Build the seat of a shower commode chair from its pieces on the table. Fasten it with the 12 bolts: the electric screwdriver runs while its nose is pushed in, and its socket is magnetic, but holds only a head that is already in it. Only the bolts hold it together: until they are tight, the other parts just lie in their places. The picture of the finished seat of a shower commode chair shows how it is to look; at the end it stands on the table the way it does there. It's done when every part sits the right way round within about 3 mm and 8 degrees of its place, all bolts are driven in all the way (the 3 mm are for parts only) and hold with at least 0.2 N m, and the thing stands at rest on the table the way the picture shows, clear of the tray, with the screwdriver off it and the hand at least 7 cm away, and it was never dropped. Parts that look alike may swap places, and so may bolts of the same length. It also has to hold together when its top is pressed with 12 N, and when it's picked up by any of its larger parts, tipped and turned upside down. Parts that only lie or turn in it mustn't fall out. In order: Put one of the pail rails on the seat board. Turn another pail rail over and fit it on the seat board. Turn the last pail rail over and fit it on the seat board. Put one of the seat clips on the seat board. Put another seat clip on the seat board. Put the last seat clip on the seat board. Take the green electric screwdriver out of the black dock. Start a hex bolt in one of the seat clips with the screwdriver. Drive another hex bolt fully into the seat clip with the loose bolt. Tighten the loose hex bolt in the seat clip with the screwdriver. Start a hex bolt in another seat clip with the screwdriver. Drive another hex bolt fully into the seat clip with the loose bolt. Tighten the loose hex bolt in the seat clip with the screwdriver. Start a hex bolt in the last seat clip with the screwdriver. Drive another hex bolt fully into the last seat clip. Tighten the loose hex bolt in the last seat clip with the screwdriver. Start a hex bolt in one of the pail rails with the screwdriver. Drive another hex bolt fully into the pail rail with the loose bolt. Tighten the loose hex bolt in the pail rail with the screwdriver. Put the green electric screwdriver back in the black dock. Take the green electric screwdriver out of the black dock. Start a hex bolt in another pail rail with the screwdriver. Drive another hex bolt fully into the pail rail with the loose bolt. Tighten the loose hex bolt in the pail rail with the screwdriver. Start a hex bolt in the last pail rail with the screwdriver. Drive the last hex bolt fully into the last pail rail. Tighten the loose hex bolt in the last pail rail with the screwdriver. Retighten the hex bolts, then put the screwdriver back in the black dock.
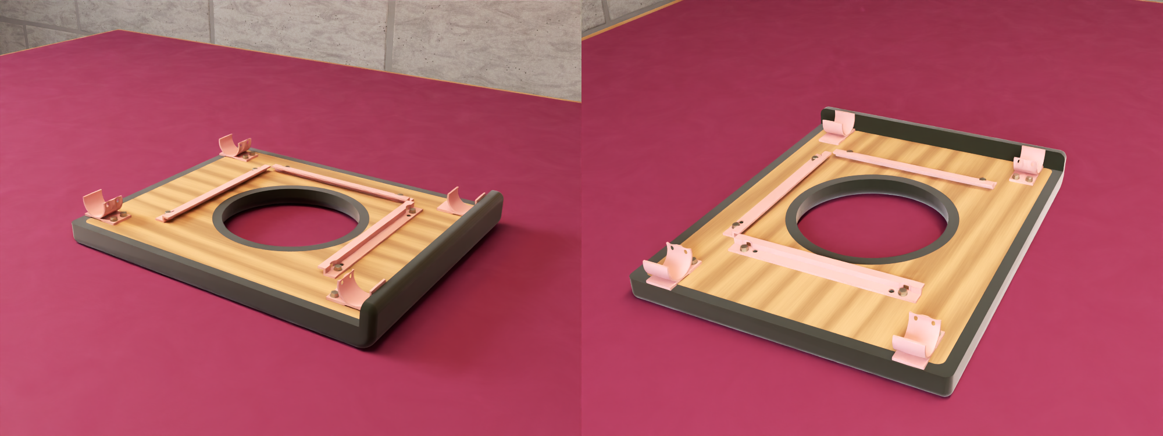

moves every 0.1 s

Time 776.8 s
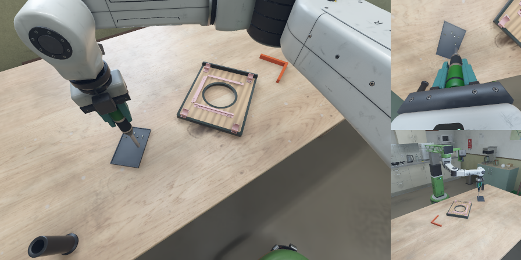C559 R453594314500600501592500539031e535534325 E469559

R496506508
R496506508
R497505505
R499504501500499500500
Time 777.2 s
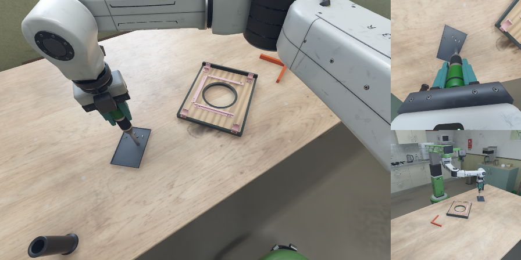C559 R452597317500600501592500539031e534535325 E469559

R500502499500498500500
R499500498500495500500
R497500496500487500500
R495500494499478500500
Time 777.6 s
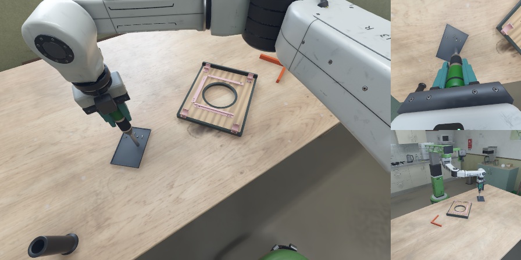C559 R451598316500600501588499548031e533535324 E469559

R493500491499469500500
R491499490500463500500
R490499489500460501500
R490499489499459501500
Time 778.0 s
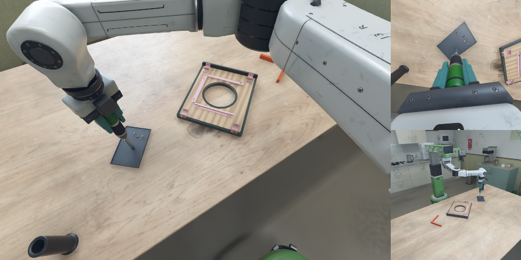C559 R448598312499600501553500585031e529534323 E469559

R491499489500459500500
R491500490500460500500
R491499489500460500500
R491499489500459500500
